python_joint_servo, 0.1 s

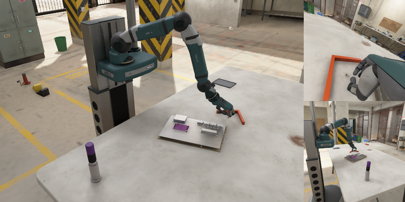R joints -34 64 101 -25 28, 526 346 23, -7 29 -95, 98 20 -2, 1, tips 18 35 106, 18 59 108, 6 43 74. Torso joints 716. Base. Camera 1188 -785 815, -66 58 -48, 67 74 -4
arm.servo_j([-0.588, 1.123, 1.760, -0.433, 0.487])
arm.gripper.move(0.001)
arm.move_thumb(0.018, 0.035, 0.106)
arm.move_index(0.018, 0.059, 0.108)
arm.move_middle(0.006, 0.043, 0.074)
torso.move(0.716)
base.move(0.000, 0.000, 0.000)

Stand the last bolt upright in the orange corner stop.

arm.servo_j([-0.593, 1.130, 1.744, -0.422, 0.481])
arm.move_thumb(0.017, 0.035, 0.107)
arm.move_middle(0.006, 0.043, 0.073)
